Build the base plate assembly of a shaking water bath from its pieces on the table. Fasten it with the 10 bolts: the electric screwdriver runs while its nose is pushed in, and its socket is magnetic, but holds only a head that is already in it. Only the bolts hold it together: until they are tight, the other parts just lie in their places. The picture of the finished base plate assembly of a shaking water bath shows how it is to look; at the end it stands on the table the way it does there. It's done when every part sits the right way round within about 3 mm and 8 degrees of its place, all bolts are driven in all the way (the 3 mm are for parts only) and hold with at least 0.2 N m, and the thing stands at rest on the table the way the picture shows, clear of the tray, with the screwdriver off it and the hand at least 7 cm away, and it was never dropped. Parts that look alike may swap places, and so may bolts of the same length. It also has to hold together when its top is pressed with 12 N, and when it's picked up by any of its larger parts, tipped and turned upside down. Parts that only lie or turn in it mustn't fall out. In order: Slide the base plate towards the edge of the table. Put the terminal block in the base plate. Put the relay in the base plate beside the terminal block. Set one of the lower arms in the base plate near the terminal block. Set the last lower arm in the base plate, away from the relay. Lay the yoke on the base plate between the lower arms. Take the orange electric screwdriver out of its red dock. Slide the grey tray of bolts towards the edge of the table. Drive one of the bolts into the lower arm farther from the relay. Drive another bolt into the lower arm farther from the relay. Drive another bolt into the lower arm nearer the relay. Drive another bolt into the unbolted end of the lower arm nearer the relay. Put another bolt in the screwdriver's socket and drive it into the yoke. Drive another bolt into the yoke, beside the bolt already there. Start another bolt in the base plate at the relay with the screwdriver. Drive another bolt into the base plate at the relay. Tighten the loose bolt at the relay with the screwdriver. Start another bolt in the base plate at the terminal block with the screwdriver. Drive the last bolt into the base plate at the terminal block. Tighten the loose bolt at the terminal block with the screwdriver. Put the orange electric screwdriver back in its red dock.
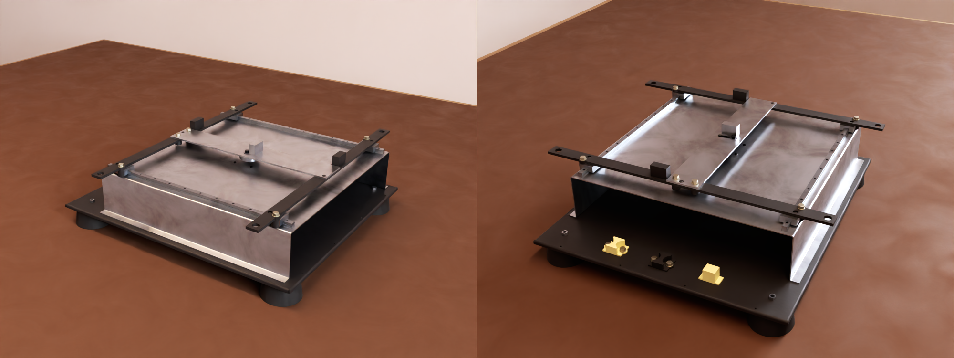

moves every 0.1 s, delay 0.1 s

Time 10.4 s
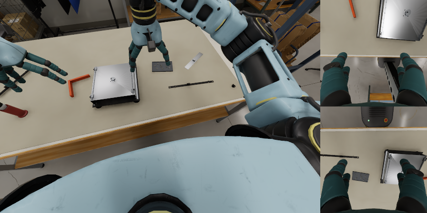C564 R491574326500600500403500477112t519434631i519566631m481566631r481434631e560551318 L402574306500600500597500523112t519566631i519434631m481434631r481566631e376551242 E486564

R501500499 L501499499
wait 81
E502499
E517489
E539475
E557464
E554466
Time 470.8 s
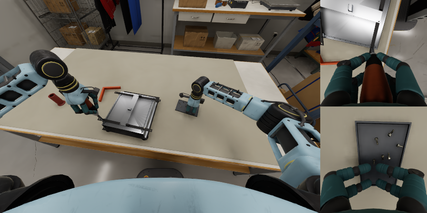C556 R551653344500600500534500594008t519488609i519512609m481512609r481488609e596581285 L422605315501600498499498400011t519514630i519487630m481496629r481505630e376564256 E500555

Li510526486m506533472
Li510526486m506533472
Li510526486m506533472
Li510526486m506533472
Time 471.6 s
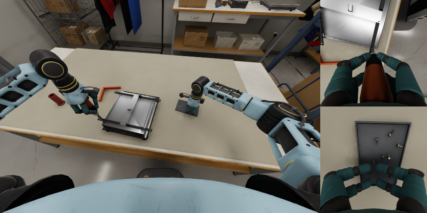C556 R551653344500600500534500594008t519488609i519512609m481512609r481488609e596580285 L422605315501600498499498400011t519514630i519487630m481496629r481505630e376565256 E500555

L500497499i510526486m506533472
L500498498i510526486m506533472
L500498498i510526486m506533472
Li510526486m506533472
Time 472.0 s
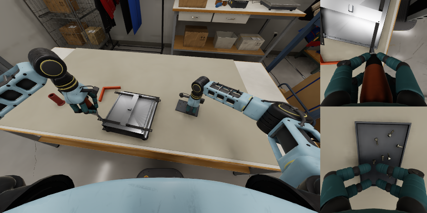C556 R551653344500600500534500594008t519488609i519512609m481512609r481488609e596580284 L422604315501600498499498400011t519514630i519487630m481496629r481505630e377565256 E500555

Li510526486m506533472
Li510526486m506533472
Li510526486m506533472
Li510526486m506533472
L501498499i511526486m506533472
Li511526486m506533472
Li511526486m506533472
Li511526486m506533472
Li511526486m506533472
Li511526486m506533472
Li511526486m506533472
Li511526486m506533472
L500500499i511526486m506533472
L500501499i511526486m506533472
L500503499i511526486m506533472
L501504499i511526486m506533472
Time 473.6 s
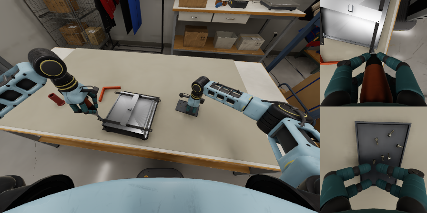C556 R551653344500600500534500594008t519488609i519512609m481512609r481488609e596580284 L422604315502600498499498400011t519514630i519487630m481496629r481506630e376565256 E500555

Li511526485m506533472
Li511526485m506533472
L500502499i511526486m506533472
L500502498i511526486m506533472
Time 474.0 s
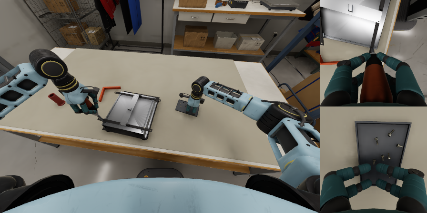C556 R551653344500600500534500594008t519488609i519512609m481512609r481488609e596580285 L422604315501600498499498400011t519514630i519487630m481496629r481506630e376565256 E500555

L500503498i511526486m506533472
L501503499i511526486m506533472
Li511526486m506533472
L500502500i511526486m506533472
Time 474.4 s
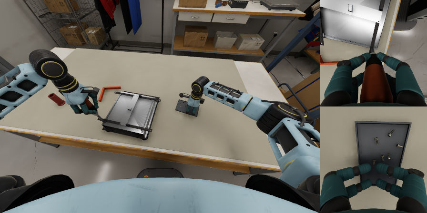C556 R551653344500600500534500594008t519488609i519512609m481512609r481488609e596580285 L422605315501600498499498400011t519514630i519487630m481496629r481506630e376565256 E500555

Li511526486m506533472
L500502499i511526486m506533472
L500503498i511526486m506533472
Li511526486m506533472
